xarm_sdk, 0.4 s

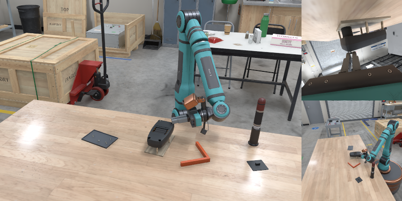R 468 2 91, 34 -93 -18, 94 34 1, 6. Camera 1648 191 787, -87 -23 -44, -26 97 1
arm.set_servo_cartesian([467.9, 1.5, 91.5, 178.1, 79.8, 108.0])
arm.set_gripper_position(47)

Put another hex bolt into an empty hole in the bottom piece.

arm.set_servo_cartesian([468.7, 1.0, 88.8, 178.1, 79.8, 108.1])
arm.set_gripper_position(1)
